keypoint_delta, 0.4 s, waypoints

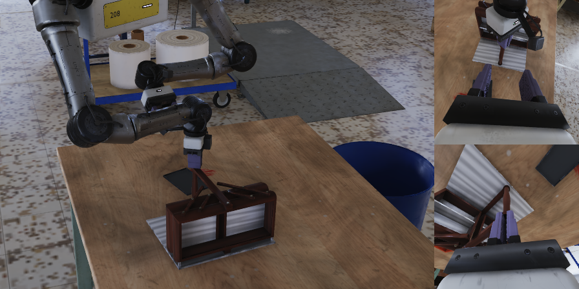R -44 993 1774, 0 100 0, 15 0 99, 6. L -133 906 1906, 43 50 -75, -87 0 -50, 54. Base. Camera 1174, 1 46 89, 100 -2 0

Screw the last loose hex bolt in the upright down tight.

R500500500487500515515500483 L500500498500500500500500500 B500500500
